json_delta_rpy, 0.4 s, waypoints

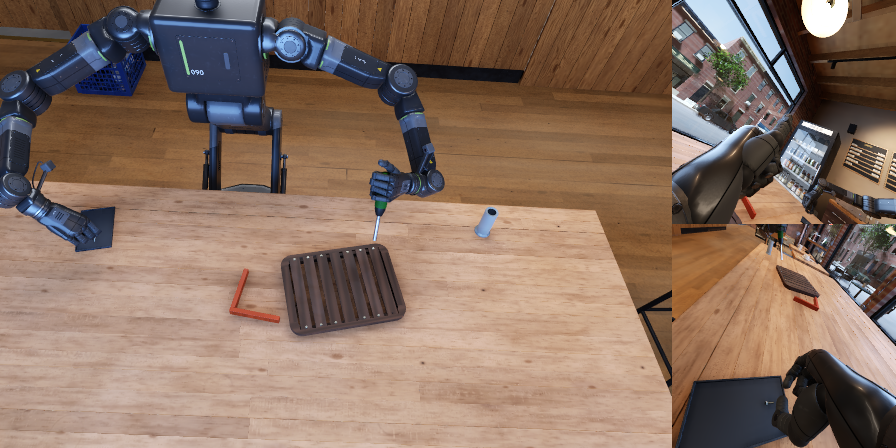R 464 -311 806, -19 7 -98, 34 94 0, 3, tips 18 33 107, 18 60 108, 7 43 74, -10 40 66, -21 39 60. L 365 431 995, -13 -99 6, -84 8 -53, 0, tips 65 -95 79, 22 -33 65, 5 -30 62, -11 -27 56, -27 -39 72. Base. Camera 1212 330 1881, -61 3 -79, -2 100 6

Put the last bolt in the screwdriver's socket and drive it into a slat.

{"right": {"position": {"x": 0.9, "y": 0.6, "z": -7.4}, "rotation": {"roll": -0.2, "pitch": 0.3, "yaw": 8.4}, "grip": 0.03, "thumb": {"thumb_x": -0.7, "thumb_y": 0.1, "thumb_z": -0.2}, "index": {"index_x": 0.0, "index_y": -0.2, "index_z": 0.0}, "middle": {"middle_x": 0.0, "middle_y": 0.1, "middle_z": 0.2}, "ring": {"ring_x": 0.0, "ring_y": 0.1, "ring_z": -0.6}, "little": {"little_x": 0.2, "little_y": 0.0, "little_z": 0.1}}, "left": {"position": {"x": -0.1, "y": 0.0, "z": 0.5}, "rotation": {"roll": 0.4, "pitch": -0.3, "yaw": 0.0}, "thumb": {"thumb_x": -0.9, "thumb_y": -0.5, "thumb_z": 0.0}, "index": {"index_x": 0.1, "index_y": -2.7, "index_z": -3.7}, "middle": {"middle_x": -0.1, "middle_y": -4.2, "middle_z": -5.2}, "ring": {"ring_x": -0.3, "ring_y": -2.2, "ring_z": -3.7}, "little": {"little_x": -0.2, "little_y": -0.3, "little_z": -2.3}}, "base": {"forward": 0.0, "left": 0.2, "turn_left": 0.0}}
